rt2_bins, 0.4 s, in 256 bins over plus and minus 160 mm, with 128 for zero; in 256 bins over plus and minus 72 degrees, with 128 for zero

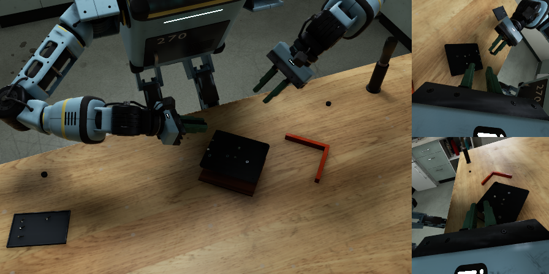R 430 -75 160, -1 90 -44, 100 1 0, 16. L 473 75 264, 0 -69 -72, -87 -36 34, 26. Camera 1156 -321 1022, -61 22 -77, 35 94 -1

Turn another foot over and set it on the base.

0 128 163 140 160 128 128 234 99 126 107 94 108 117 188
